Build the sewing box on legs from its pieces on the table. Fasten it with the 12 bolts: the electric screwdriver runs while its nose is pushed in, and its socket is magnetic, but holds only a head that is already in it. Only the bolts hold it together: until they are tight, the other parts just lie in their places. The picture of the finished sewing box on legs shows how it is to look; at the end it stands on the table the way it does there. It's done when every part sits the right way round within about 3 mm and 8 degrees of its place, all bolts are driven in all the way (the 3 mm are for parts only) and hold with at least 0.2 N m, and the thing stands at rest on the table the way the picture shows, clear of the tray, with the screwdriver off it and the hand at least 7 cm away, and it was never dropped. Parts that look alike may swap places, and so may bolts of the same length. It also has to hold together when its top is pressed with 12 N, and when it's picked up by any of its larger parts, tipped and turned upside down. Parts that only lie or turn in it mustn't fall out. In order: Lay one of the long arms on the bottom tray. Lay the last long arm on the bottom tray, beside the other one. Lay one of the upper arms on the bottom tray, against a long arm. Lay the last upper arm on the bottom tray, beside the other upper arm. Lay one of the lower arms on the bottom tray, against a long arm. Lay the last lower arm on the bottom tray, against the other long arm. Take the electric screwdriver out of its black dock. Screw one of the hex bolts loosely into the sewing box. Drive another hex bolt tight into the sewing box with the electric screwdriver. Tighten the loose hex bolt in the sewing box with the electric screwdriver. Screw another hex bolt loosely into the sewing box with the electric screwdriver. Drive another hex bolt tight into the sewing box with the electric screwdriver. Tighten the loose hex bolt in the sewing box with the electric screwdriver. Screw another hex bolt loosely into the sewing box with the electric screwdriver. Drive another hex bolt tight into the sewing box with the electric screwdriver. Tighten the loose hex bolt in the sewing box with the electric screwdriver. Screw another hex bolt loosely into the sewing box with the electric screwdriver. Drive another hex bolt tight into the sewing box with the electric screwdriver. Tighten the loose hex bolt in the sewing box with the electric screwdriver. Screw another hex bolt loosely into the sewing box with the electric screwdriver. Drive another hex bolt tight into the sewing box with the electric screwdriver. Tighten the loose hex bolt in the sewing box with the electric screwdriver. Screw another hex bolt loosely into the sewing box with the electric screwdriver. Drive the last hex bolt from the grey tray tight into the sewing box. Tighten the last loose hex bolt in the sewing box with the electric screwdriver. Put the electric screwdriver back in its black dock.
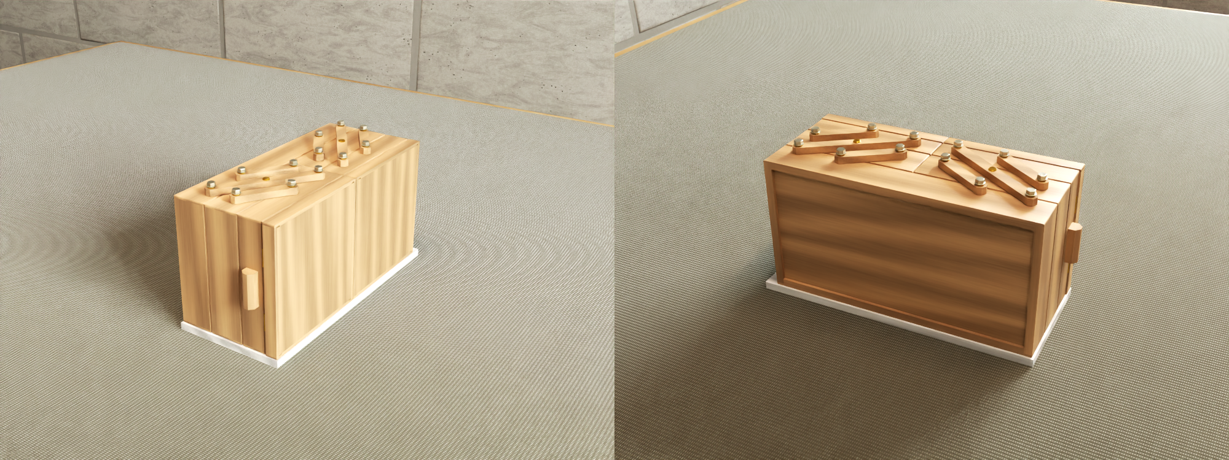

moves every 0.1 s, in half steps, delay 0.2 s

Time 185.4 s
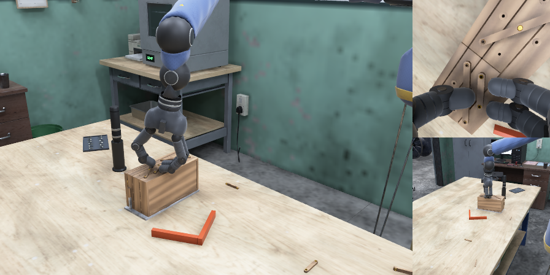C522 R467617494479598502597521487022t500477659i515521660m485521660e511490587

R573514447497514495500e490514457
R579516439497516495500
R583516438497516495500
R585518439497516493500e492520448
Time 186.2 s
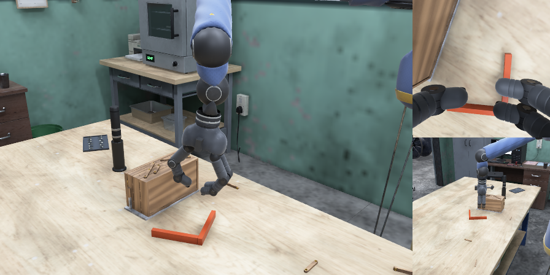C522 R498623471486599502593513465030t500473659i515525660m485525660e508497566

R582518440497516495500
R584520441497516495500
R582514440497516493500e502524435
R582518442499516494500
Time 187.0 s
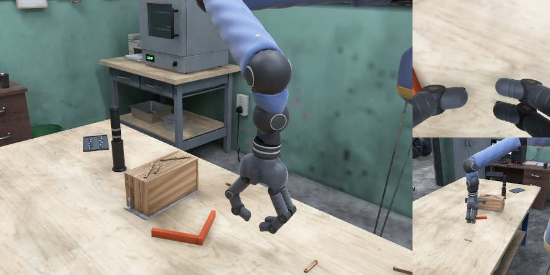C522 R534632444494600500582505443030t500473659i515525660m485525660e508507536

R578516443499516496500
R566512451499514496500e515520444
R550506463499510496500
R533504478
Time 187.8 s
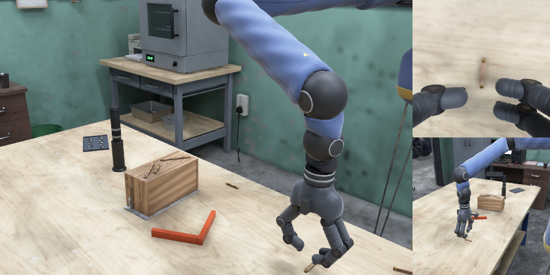C522 R556637427500600500571500430030t500473659i515525660m485525660e512510517

hold
hold
hold
hold
hold
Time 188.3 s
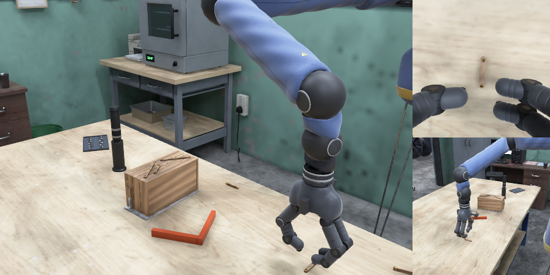C522 R556637427500600500571499430030t500473659i515525660m485525660e512510517

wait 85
R506504503t500506500i500495500m500495500
R513522508498500500500
R516532511496500497500t500506500i500495500m500495500
R515532509496500497500i500495500m500495500
R511526506t500502500
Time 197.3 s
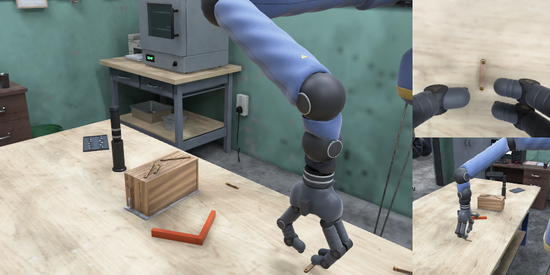C522 R557640428501600499571498430021t500478659i515521660m485522660e512513518

R508520501t500498500i500499500m500499500
R504514501t500501499i500498499m500498499
R502508500t500503498i500497498m500497498
R500504500
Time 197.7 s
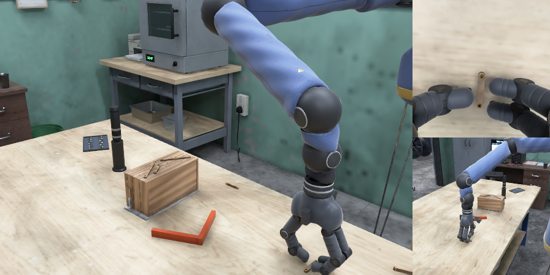C522 R559646429502600498571497430016t500479659i515518660m485518660e513517519

Ri500497499m500497499
Rt500500501i500501501m500501501
hold
hold
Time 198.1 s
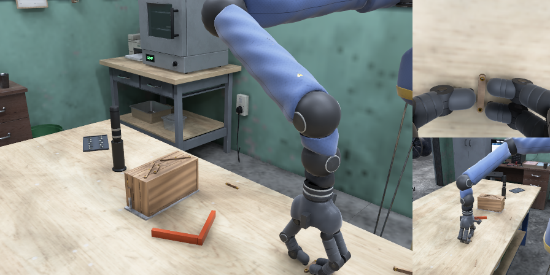C522 R558647429502600498571497430010t500482658i515515659m485515659e513518519

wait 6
Rt500505500i500496500m500496500
hold
Ri500495500m500496500
Rt500504500i500495500m500496500
Ri500496500m500496500
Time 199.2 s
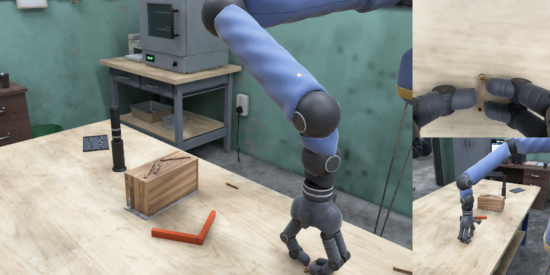C522 R558647429502600497571497430005t500486658i515513660m485514660e513518519

Rt500503500i500495500m500496500
Rt500500499i500499500m500500499
Rt500502498i500498498m500499498
Rt500503497i500498498m500498498
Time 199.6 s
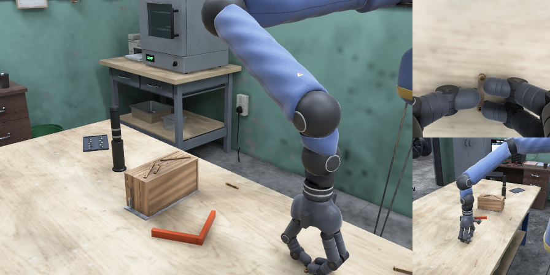C522 R559647429502600497571497430001t500487659i515511661m485511660e513518519

hold
Ri500497498
hold
hold
Ri500497499
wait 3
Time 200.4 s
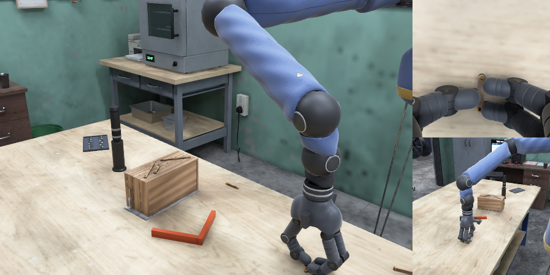C522 R558647429502600498571497430001t500487658i515511660m485511659e513518519

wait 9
Rm500498500
hold
Ri500497498
hold
hold
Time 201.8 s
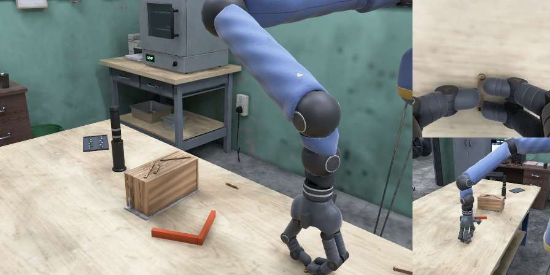C522 R558647429502600497571497430001t500487658i515511660m485511660e513518519

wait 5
R504496499
R504490499
R502480500500502500500m500498499e497486504
R500466500
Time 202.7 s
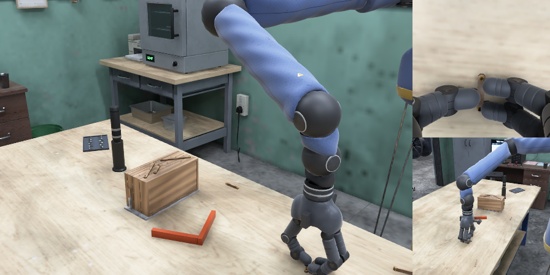C522 R559646429502600497571497430001t500487658i515511660m485511660e513517519

R500444502502506500500
R492430511504508501500
R470432531506512501500e488452530
R447444553508514501500e485442546
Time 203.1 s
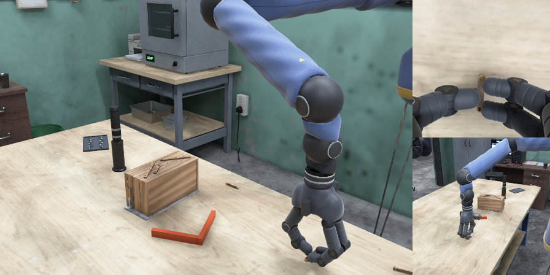C522 R558636430502600498569498427001t500487658i515511660m485511660e511510521

R435458565508514501500e486430552
R428468570508512501500e489440559
R426474568507512503500
R430484570507512503500
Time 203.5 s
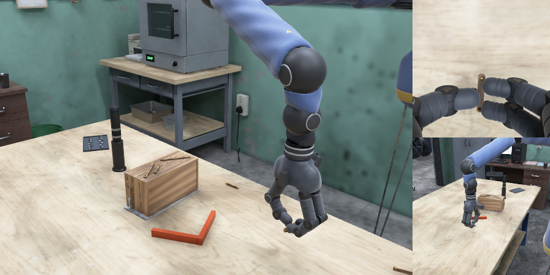C522 R542625445500600503560503420001t500487658i515511660m485511660e508496533

R429482572506512503500e495484572
R429478572506512503500
R430478570506512503500i500497499
R430482570507512503500
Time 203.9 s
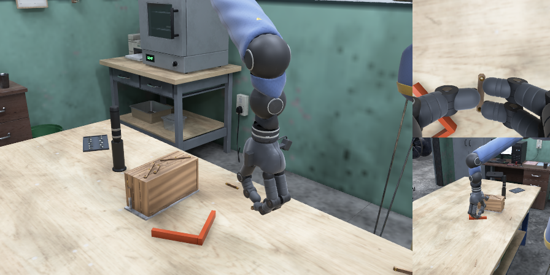C522 R528622459499600507553506416001t500487658i515511660m485511660e507492548

R428476570507512505500e504470556
R430478568505512505500e508448544
R428476568506512503500
R428474570507512503500t500503499e507476550
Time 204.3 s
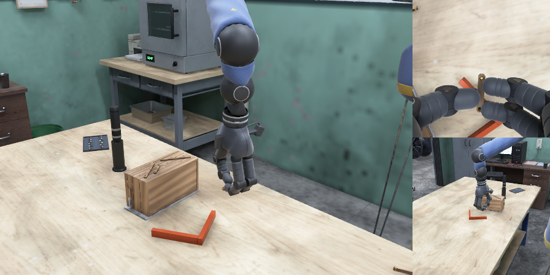C522 R512619475497599511545511411001t500487658i515511660m485511660e508485561

R428478570507512505500
R430484570507512505500
R428482570505512505500t500504498m500497498e508492546
R430480570505512505500
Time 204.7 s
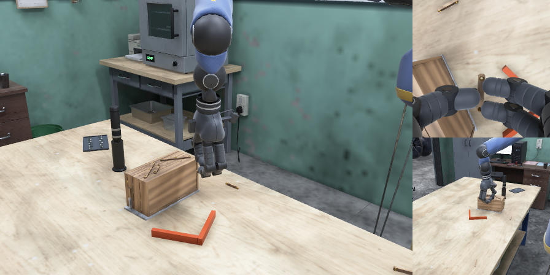C522 R493614492496599516535516408001t500487659i515511660m485511660e509482573

R433478567505510505500
R441484556505510505500m500497499
R460498537e500502508
R480510521504504503500
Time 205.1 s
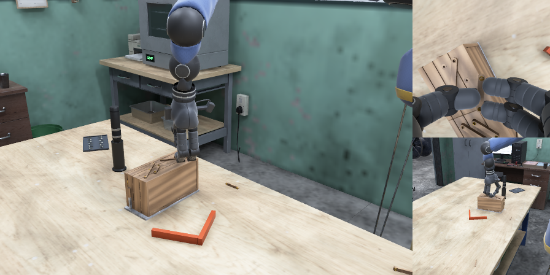C522 R480611505495598518528519406001t500487659i515511660m485511660e511480582

R495508507
hold
hold
hold
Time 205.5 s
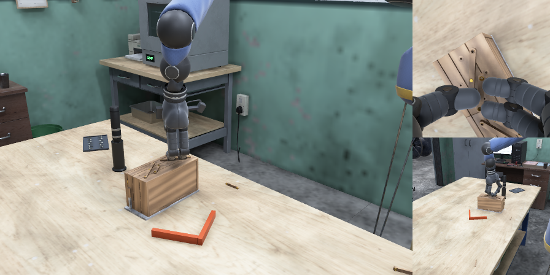C522 R477613508495598520527521406001t500487659i515511660m485511660e511480582

hold
hold
hold
hold
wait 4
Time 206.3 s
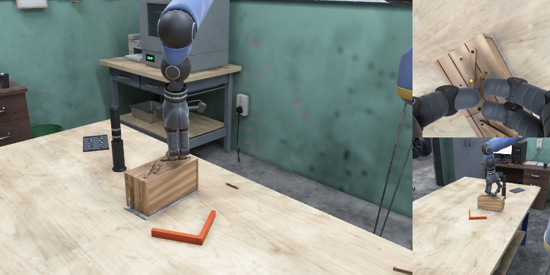C522 R477613508494598520527521406001t500487659i515511660m485511660e511480582

hold
Rm500497498
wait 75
R502502498
R502512498
R502518498
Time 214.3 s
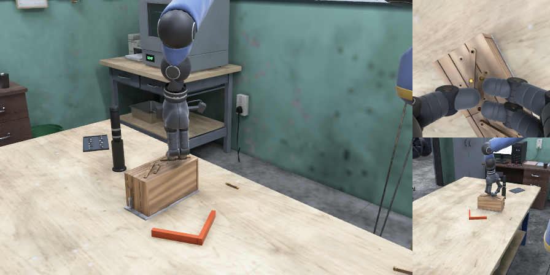C522 R477614508494598520527521406001t500487659i515511660m485511660e511480582

R502520498
R502514498
hold
hold
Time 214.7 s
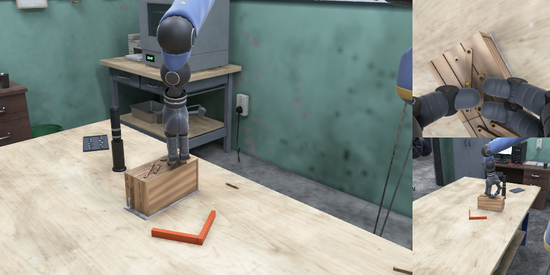C522 R477618507495598520527521406001t500487659i515511660m485511660e511483581

hold
Rt500504497
hold
hold
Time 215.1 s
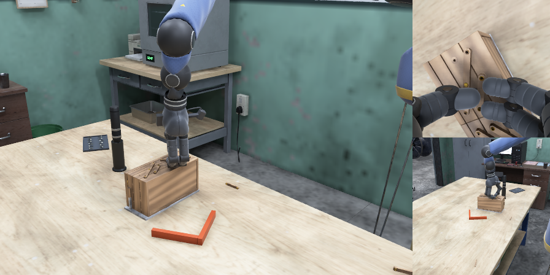C522 R477618507494598520527521406001t500487659i515511660m485511660e511483581

hold
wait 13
R502498500
R502500500
R504502499
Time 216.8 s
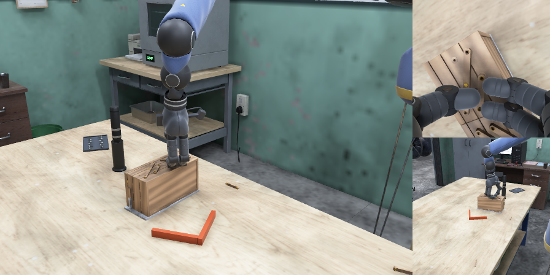C522 R477618507494598520527521406001t500487659i515511660m485511660e511483581

hold
R502500498
R502500500
R502496500
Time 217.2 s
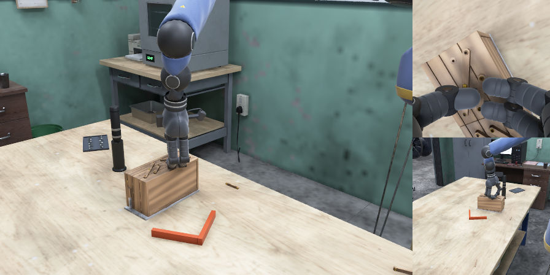C522 R477619507494598520527521406001t500487659i515511660m485511660e510483581

hold
hold
hold
hold
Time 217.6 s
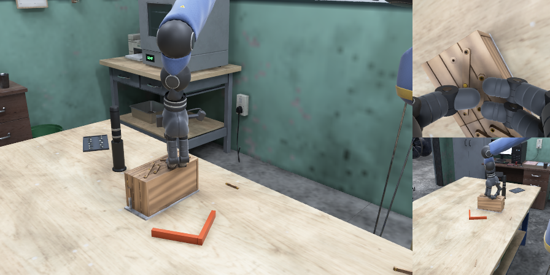C522 R477619507494598520527521406001t500487659i515511660m485511660e510483581

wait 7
Rt500503498i500498499m500498499
Rt500501500i500499500m500499500
Rt500499500i500501500m500501500
Rt500498500i500502500m500502500
hold
Ri500502500m500502500
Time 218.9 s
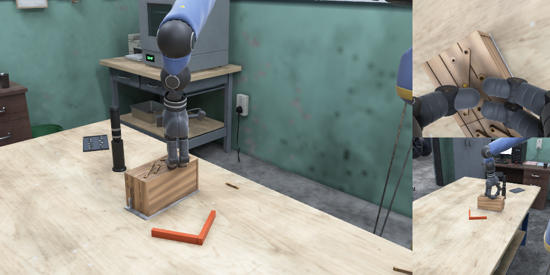C522 R477619507494598520527521406001t500487659i515511660m485511660e510483581

hold
hold
Ri500501500
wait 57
R504494499t500494500i500506500m500506500
R506482499500498500500t500487501i500512500m500512500
R513474494500494500500t500489501
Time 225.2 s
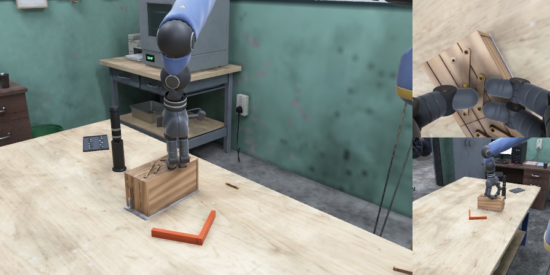C522 R477619507494598520527521406007t500484659i515514660m485514660e510483581

R532484482500486498500t500493500m500508500
R549498468499476494500
R560504460500470492500
R567506458499466494500e495500473
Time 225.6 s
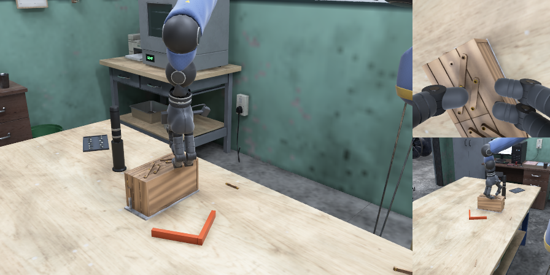C522 R483616504494598519537520409029t500473659i515525660m485525660e510482580

R573508457499464494500
R575508457498464491500
R576508455498464491500
R576508455500464492500e495504462
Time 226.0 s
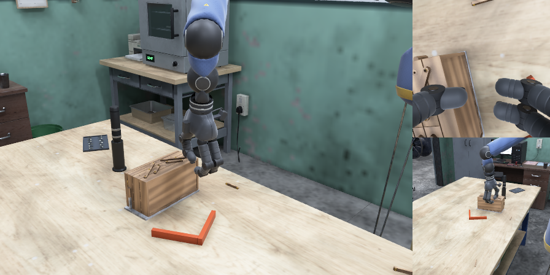C522 R498619494495598517561517422030t500473659i515525660m485526660e509482574

R576508455500464492500
R576508455497464493500
R576508455497464493500e496506458
R575510457497464493500
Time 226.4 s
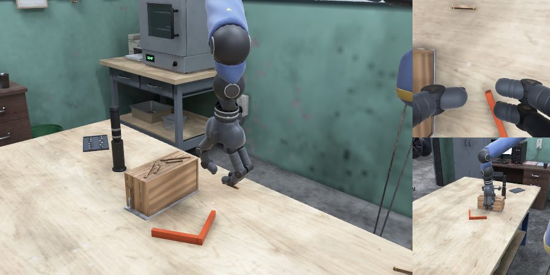C522 R516621483495599514582512445030t500473659i515525660m485526660e508483565

R574508455497464493500
R572508454499464494500
R572508454499464494500e498508445
R576510455497462493500
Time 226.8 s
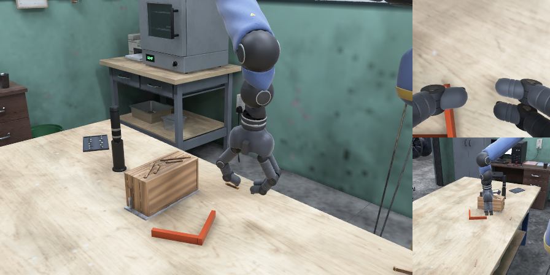C522 R529623475496599512594508466030t500473659i515525660m485526660e508484553

R576510455497462493500
R576510455497464493500e503512442
R576508455497464495500
R576508455497464495500
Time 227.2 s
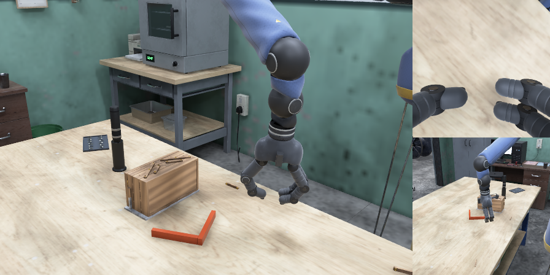C522 R545626465497599510600503494030t500473659i515525660m485526660e508486539

R574508455497464495500
R572506454497464495500e512510437
R573510457499462496500
R576510455499462496500
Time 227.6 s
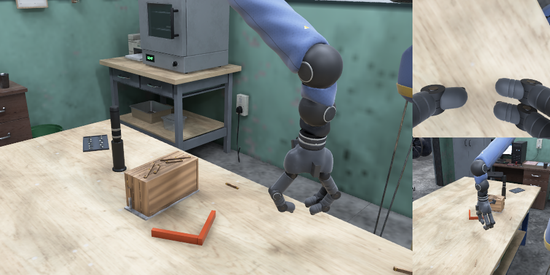C522 R561628455498600507598501522030t500473659i515525660m485526660e510488524

R574508453496464497500
R574510453496464497500e521514433
R574508453496464497500
R574506455496464497500
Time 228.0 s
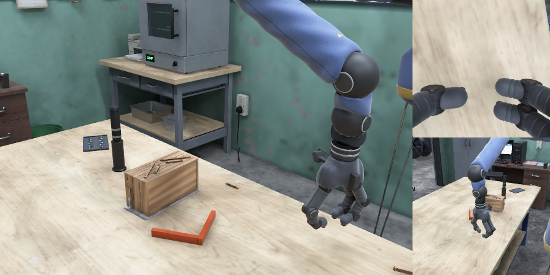C522 R579632443498600505586499551030t500473659i515525660m485526660e515491507

R574506455496462497500
R576510455496462497500e529514432
R576510455496464497500
R573510457496466497500
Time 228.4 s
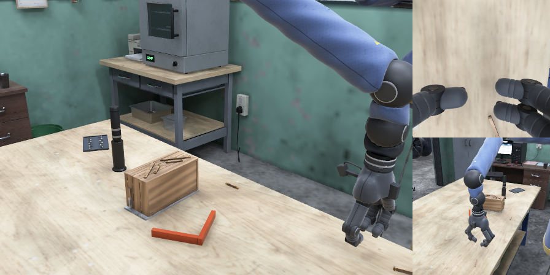C522 R592633435499600503570499571030t500473659i515525660m485526660e521494491

R566510462496468497500
R557504466496470499500e530506451
R550506473498474500500
R539504479498482500500
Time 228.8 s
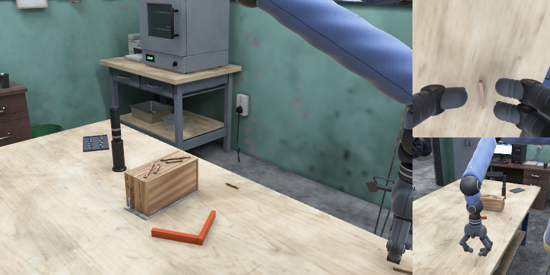C522 R608636425500600501548500587030t500473659i515525660m485526660e529497477

R521502488
R507498497498498500500
hold
hold
